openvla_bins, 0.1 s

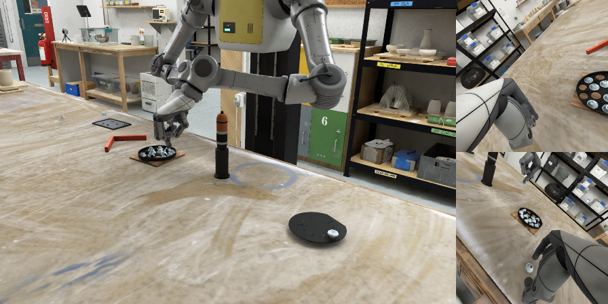R -196 -94 1455, -1 94 34, -47 30 -83, 25, tips 15 22 123, 17 79 124, 7 47 80, -11 44 71. L -168 -23 1066, -1 94 35, 92 -12 36, 0, tips 22 -48 87, 19 -51 134, 7 -48 80, -11 -43 71. Base. Camera 457, 1 -94 -35

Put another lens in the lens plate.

128 128 128 128 128 128 50 128 128 128 129 126 128 128 128 128 128 128 128 128 128 128 128 128 128 0 128 128 128 128 128 128 128 128 128 128 128 128 128 128 128
